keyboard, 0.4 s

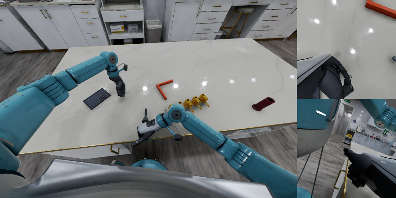R -28 514 106, -22 90 -38, -98 -21 6, 0, tips 64 96 79, 22 32 66, 5 29 64. L -163 486 345, 6 57 -82, -9 -82 -57, 0, tips 18 -39 106, 19 -52 108, 7 -45 63. Base. Camera 534, 0 82 57, 100 0 0

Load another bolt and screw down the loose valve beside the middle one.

R> i1 L> d24 f3 s7 i1 e13 l10
